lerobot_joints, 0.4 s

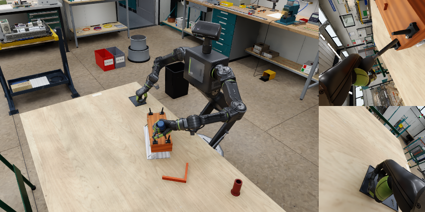R joints 11 58 -37 128 16 -69 61, 409 -259 7, 8 -1 -100, 99 -8 8, 0, tips 18 39 106, 20 52 108, 7 44 66, -10 42 58, -21 41 53. L joints 68 60 -61 71 126 -40 -123, 664 357 229, 88 0 -48, -3 100 -6, 0, tips 16 -43 124, 17 -53 123, 6 -42 78, -10 -38 75, -23 -36 72. Torso joints 367. Base. Camera 1193 1204 1103, -45 -69 -56, -84 54 2
{"right_j1.pos": 11.2, "right_j2.pos": 58.3, "right_j3.pos": -37.4, "right_j4.pos": 128.1, "right_j5.pos": 15.9, "right_j6.pos": -69.4, "right_j7.pos": 61.2, "right_grip.pos": 0, "right_thumb_x.pos": 17.8, "right_thumb_y.pos": 39.2, "right_thumb_z.pos": 105.7, "right_index_x.pos": 19.7, "right_index_y.pos": 51.7, "right_index_z.pos": 107.7, "right_middle_x.pos": 6.8, "right_middle_y.pos": 44.4, "right_middle_z.pos": 65.6, "right_ring_x.pos": -9.7, "right_ring_y.pos": 42.0, "right_ring_z.pos": 57.8, "right_little_x.pos": -21.4, "right_little_y.pos": 41.0, "right_little_z.pos": 52.6, "left_j1.pos": 68.1, "left_j2.pos": 59.9, "left_j3.pos": -61.4, "left_j4.pos": 71.4, "left_j5.pos": 126.4, "left_j6.pos": -40.4, "left_j7.pos": -123.1, "left_grip.pos": 0, "left_thumb_x.pos": 15.7, "left_thumb_y.pos": -42.9, "left_thumb_z.pos": 124.1, "left_index_x.pos": 16.9, "left_index_y.pos": -52.7, "left_index_z.pos": 123.1, "left_middle_x.pos": 5.9, "left_middle_y.pos": -42.3, "left_middle_z.pos": 78.4, "left_ring_x.pos": -9.6, "left_ring_y.pos": -38.3, "left_ring_z.pos": 74.9, "left_little_x.pos": -22.6, "left_little_y.pos": -36.4, "left_little_z.pos": 72.3, "t1.pos": 367.2, "forward.pos": 0.0, "left.pos": 0.0, "turn_left.pos": 0.0}

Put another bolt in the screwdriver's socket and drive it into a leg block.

{"right_j1.pos": 18.7, "right_j2.pos": 57.8, "right_j3.pos": -36.3, "right_j4.pos": 130.9, "right_j5.pos": 25.6, "right_j6.pos": -73.3, "right_j7.pos": 55.0, "right_grip.pos": 0, "right_thumb_x.pos": 18.8, "right_thumb_y.pos": 42.2, "right_thumb_z.pos": 104.7, "right_index_x.pos": 20.0, "right_index_y.pos": 47.5, "right_index_z.pos": 104.9, "right_middle_x.pos": 6.8, "right_middle_y.pos": 44.4, "right_middle_z.pos": 65.6, "right_ring_x.pos": -9.8, "right_ring_y.pos": 41.6, "right_ring_z.pos": 57.8, "right_little_x.pos": -21.1, "right_little_y.pos": 40.4, "right_little_z.pos": 52.9, "left_j1.pos": 76.1, "left_j2.pos": 64.9, "left_j3.pos": -69.6, "left_j4.pos": 89.7, "left_j5.pos": 112.1, "left_j6.pos": -28.5, "left_j7.pos": -97.7, "left_grip.pos": 0, "left_thumb_x.pos": 18.3, "left_thumb_y.pos": -57.1, "left_thumb_z.pos": 118.7, "left_index_x.pos": 18.8, "left_index_y.pos": -40.9, "left_index_z.pos": 117.8, "left_middle_x.pos": 5.9, "left_middle_y.pos": -43.3, "left_middle_z.pos": 73.9, "left_ring_x.pos": -9.7, "left_ring_y.pos": -40.5, "left_ring_z.pos": 65.8, "left_little_x.pos": -20.7, "left_little_y.pos": -38.8, "left_little_z.pos": 59.6, "t1.pos": 364.3, "forward.pos": 0.0, "left.pos": 0.1, "turn_left.pos": 0.0}
